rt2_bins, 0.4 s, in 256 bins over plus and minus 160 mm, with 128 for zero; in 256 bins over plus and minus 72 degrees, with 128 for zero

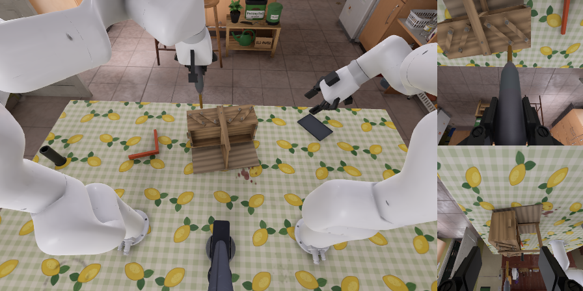R 480 -326 254, 0 57 -82, -100 -1 0, 75. L 492 97 383, 34 1 -94, -3 100 1, 32. Camera -89 3 796, 55 2 -83, 4 -100 0

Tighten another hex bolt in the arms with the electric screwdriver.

0 128 128 128 128 128 128 41 126 128 115 128 128 128 252
